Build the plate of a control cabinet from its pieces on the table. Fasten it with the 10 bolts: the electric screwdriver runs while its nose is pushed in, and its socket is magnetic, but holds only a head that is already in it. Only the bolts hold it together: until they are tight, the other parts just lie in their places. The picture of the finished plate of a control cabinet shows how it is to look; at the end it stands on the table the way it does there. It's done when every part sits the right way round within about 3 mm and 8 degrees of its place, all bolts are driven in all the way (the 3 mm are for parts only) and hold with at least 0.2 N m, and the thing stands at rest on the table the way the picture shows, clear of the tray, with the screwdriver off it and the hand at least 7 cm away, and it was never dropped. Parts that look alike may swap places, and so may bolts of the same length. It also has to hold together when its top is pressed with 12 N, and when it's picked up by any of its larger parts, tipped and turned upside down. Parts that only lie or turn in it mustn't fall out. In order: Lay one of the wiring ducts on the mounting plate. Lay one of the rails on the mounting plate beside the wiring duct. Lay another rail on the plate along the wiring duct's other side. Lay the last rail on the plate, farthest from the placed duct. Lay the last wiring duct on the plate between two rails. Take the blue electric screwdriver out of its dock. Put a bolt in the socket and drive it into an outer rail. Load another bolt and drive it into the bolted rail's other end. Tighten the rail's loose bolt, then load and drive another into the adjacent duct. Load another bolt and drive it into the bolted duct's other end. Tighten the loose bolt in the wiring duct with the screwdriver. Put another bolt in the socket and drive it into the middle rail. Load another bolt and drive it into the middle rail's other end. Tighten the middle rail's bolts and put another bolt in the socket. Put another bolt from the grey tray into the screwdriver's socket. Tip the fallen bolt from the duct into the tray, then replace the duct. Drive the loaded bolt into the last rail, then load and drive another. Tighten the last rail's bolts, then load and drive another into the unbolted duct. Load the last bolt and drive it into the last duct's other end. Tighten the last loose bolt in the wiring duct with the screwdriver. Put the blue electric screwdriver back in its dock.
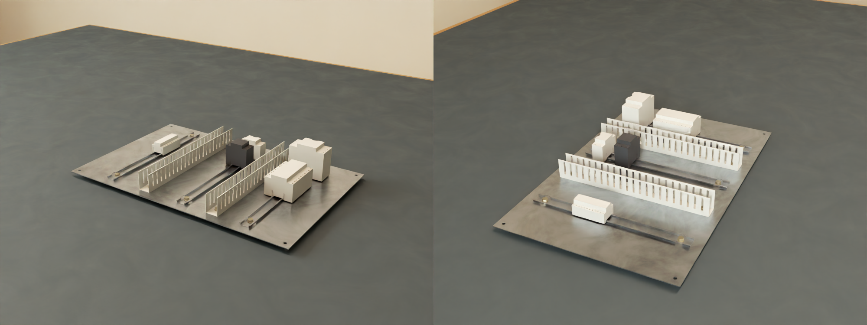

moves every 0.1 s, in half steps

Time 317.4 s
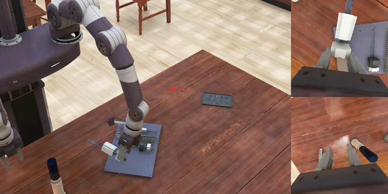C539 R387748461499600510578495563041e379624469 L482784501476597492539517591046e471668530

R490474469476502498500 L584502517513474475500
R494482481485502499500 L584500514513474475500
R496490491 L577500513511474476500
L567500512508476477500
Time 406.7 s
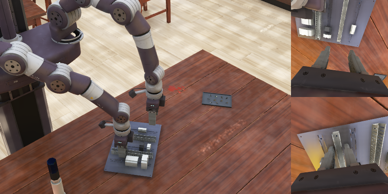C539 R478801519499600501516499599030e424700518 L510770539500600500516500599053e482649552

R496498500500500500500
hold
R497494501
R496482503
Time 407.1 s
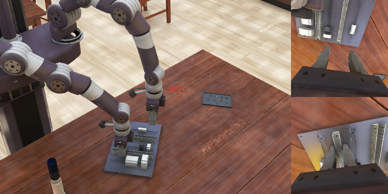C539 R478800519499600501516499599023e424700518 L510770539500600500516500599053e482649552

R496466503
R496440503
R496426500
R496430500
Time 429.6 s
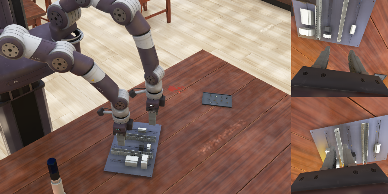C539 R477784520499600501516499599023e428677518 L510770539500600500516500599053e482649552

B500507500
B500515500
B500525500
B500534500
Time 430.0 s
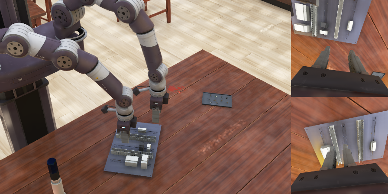C539 R482784524500600501516499599023e433677523 L515769544501600500516500599053e487649556

B500541500
B500548500
B500554500
B500558500
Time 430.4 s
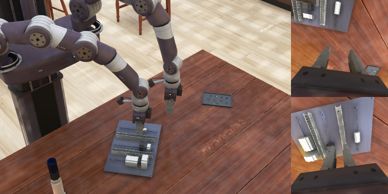C539 R498784539499600501516499599023e447677536 L531770559500600500516500599053e501649569

B500561500
B500564500
B500565500
B500565501
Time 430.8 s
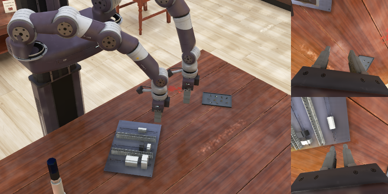C539 R516784555499600501516499599023e467677554 L549770575500600500516500599053e521649587

B500563501
B500560500
B500555500
B500550500
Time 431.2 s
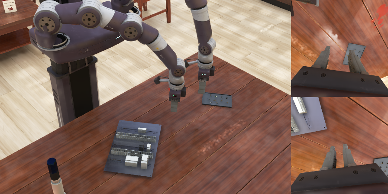C539 R535784572499600501516499599023e486677571 L567770592500600500516500599053e540649604

B500544500
B500537500
B500528500
B500519500
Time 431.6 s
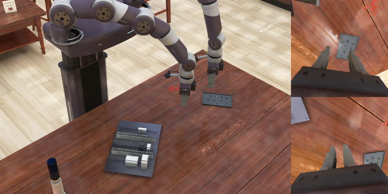C539 R547784584499600501516499599023e498677582 L580770604500600500516500599053e551649615

B500511500
hold
hold
hold
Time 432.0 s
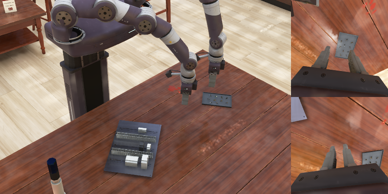C539 R548784585499600501516499599023e500677584 L581770605500600500516500599053e553649617

hold
hold
hold
hold
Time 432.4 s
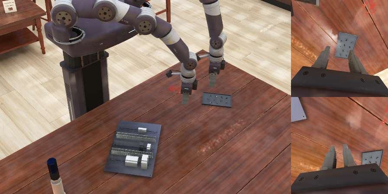C539 R548784585499600501516499599023e500677584 L581770605500600500516500599053e554649617

hold
hold
hold
hold
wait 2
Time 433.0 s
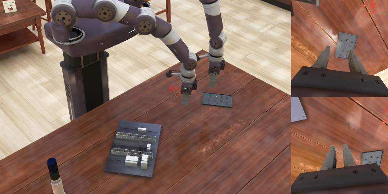C539 R548784585499600501516499599023e500677584 L581770605500600500516500599053e554649617

hold
R489492494 L503498506
R480484487500500500505 L513498514
R467470473500502500500 L528498529
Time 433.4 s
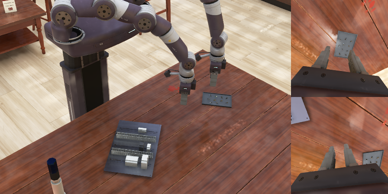C539 R547782584499600501515499599027e499674583 L582770606500600500516500599053e554649618

R451460460500504500500 L542498544
R439456448500504500500 L550498550
R432456440499504502500 L550496550
R428456435499504502500 L540496540
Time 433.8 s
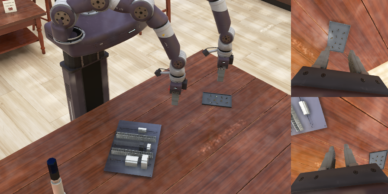C539 R534773572500600501518499598028e497658576 L594770617500600500516500599053e559652626

R426456432499504502504 L524496527
R424458431499506502500 L511496513
R422460430
R421462432499504502500
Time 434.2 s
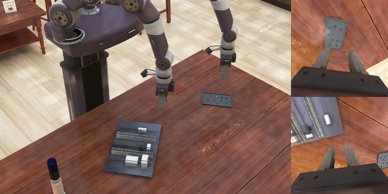C539 R518764557500600501521499598032e490645566 L597770619500600500516500599053e561653628

R421464432499506502504
R419466431499506502500
R419468431499504502500
R418472432499504502500
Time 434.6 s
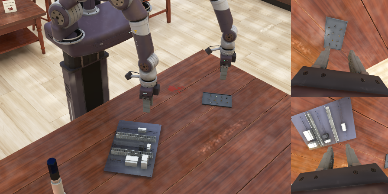C539 R502758543500600501525499597036e481636555 L597770619500600500516500599053e561653628

R418474432499506502504
R418476430499506502500
R418478430499504502500
R420478429499504502500
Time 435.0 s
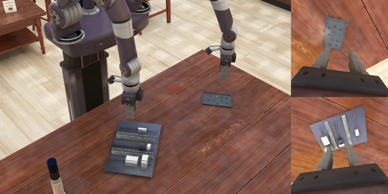C539 R487753530500600501528499596040e470630544 L597770619500600500516500599053e561653628

R421478427499506502505
R420478429
R418478430499504502500
R417482427499506502500
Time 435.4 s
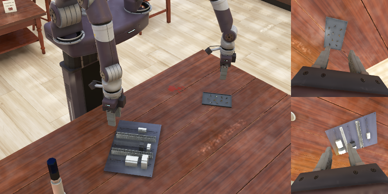C539 R469748513501600501532499595045e457626535 L597770619500600500516500599053e561653628

R416488424499506502504 L497498501
R418492425499504502500
R419490428497504501500
R418492430497506501500
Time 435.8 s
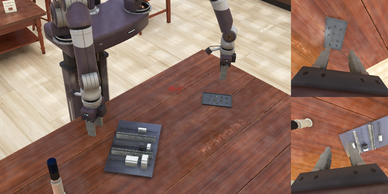C539 R452747498501600500535499594049e443626527 L596770619500600500516500599053e561653628

R416494429499506502505
R415496426499506502500
R416498424
R416500424499504502500
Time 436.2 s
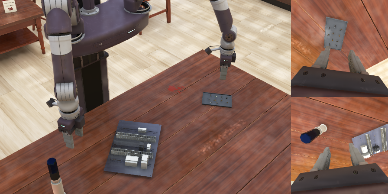C539 R437746485501600501538499593054e431629520 L596770619500600500516500599053e561653628

R417504427499506502504
R425510434497506501500
R432514440497504501500
R448512453
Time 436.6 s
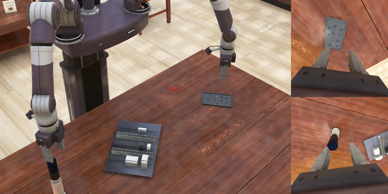C539 R420749469501600501541499591058e422636514 L596769619500600500516500599053e561653628

R464510469499502502500
R481506485
hold
hold
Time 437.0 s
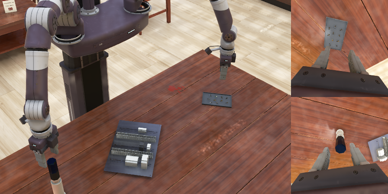C539 R417750466500600500542500591058e419640512 L596770619500600500516500599053e561653628

hold
hold
hold
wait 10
R502502501
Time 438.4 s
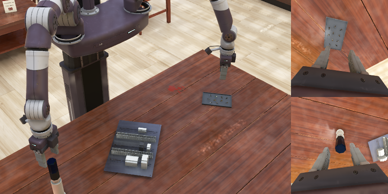C539 R417750466500600500542500591058e419640512 L596770619500600500516500599053e561653628

R505512498500502500500
R508526498500504500500
R507544499
R502560501
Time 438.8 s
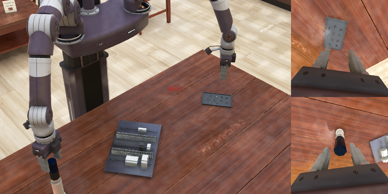C539 R419757466500600501543499590058e420645510 L596770619500600500516500599053e561653628

R499568502
R499566502
R499556502
R501540503
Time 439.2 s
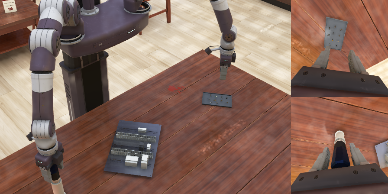C539 R419771466500600501543499590058e420657508 L596769619500600500516500599053e561653628

R502524501
R502514501
R499506502
R498504504
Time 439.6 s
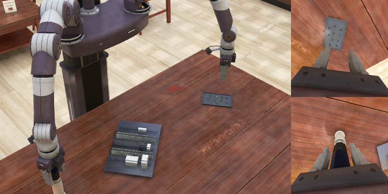C539 R419773465500600500543500590058e420660507 L596770619500600500516500599053e561653628

hold
R498504504500500500460
R498504504500500500460
R500504504500500500460
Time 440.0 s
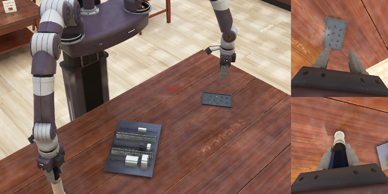C539 R419773466500600500543500590033e420660507 L596770620500600500516500599053e561653628

R500504500498500499464
hold
hold
hold
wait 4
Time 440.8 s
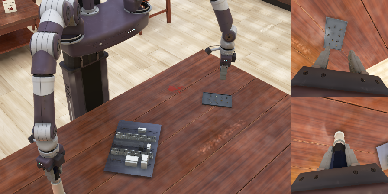C539 R419773466500600500543500590033e420660507 L596770619500600500516500599053e561653628

hold
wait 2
R499502497 L495500502498502499504
R501498498 L486504504498506499500
R501486498 L475514509500510500509
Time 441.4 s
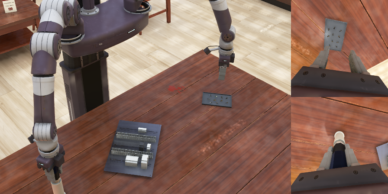C539 R419773466500600500543500590032e420660507 L595771620501600500519500598066e560653629

R501470498 L458524514500518500500
R500448500 L444534519500526500512
R500428504 L434540525500532500500
R500416504 L430542528500532500509
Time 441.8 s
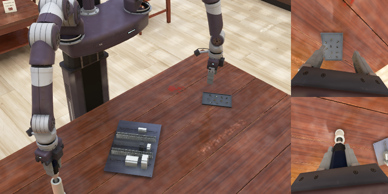C539 R419762466500600499544501590033e420651509 L582778624500600500538500593087e559655630

R503412504 L435540526500528500500
R508420511502502501500 L448532519500524500503
R521436525502504501500 L465522513500516500500
R535460544500504500500 L479512509500508500500
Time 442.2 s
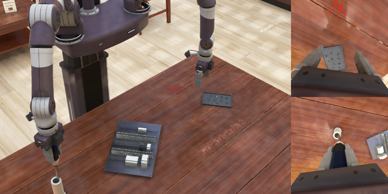C539 R421749468500600499545501589033e422638513 L574784627501600500551500586090e558659631

R549482564500506500500 L492504507500504500500
R561496577502508501500 L498500504
R567504585503508499500
R569506586501508498500
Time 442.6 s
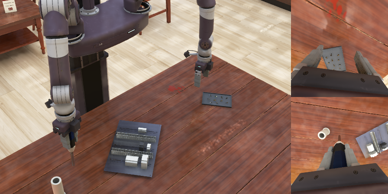C539 R435748485500600499550501587032e430631519 L573785627501600500552500585090e558659631

R569508586501508498500
R567508585501510498500
R566508584501510498500
R567506582501508498500
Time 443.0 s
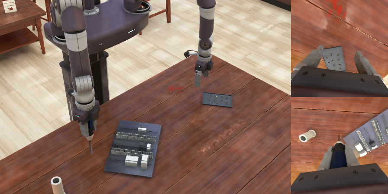C539 R448750500500600499555501583032e440628525 L573785627501600500552500585090e558659631

R568504580503508499500
R569504579503508499500
R569506579500508500500
R568508580500508500500
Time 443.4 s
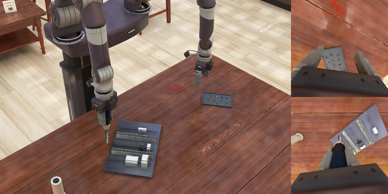C539 R463752516500600499560501580032e453627533 L573785627501600500552500585090e558659631

R568506580501508498500
R566506580501508498500
R561510577501508498500
R549508564501506498500
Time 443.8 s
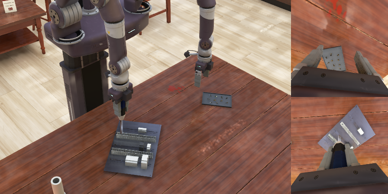C539 R478755535500600499565501576032e466629544 L573785628501600500552500585090e558659631

R535502544501504498500
R521498525
R508498511501502498500
hold
